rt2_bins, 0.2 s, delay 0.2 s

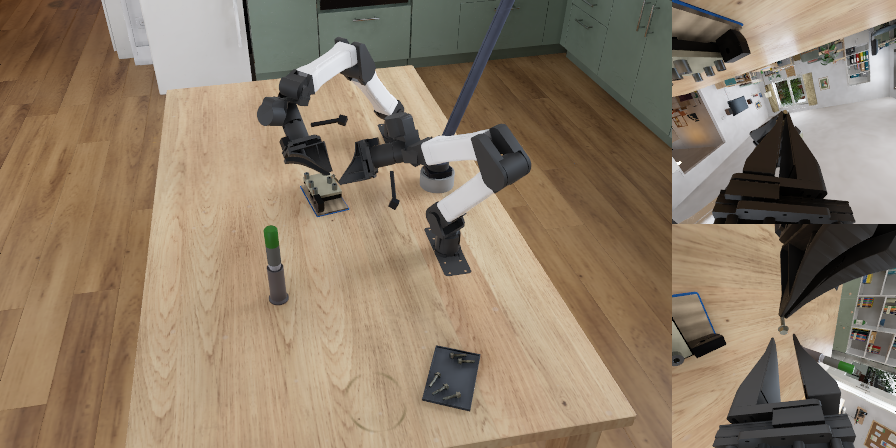R 336 110 164, -23 72 -65, -20 62 76, 24. L 299 139 140, 94 -22 -26, 32 83 45, 4. Camera 510 1535 1064, -11 -79 -60, -99 16 -4

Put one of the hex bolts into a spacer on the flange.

0 126 130 125 128 128 128 175 128 128 128 128 128 128 255
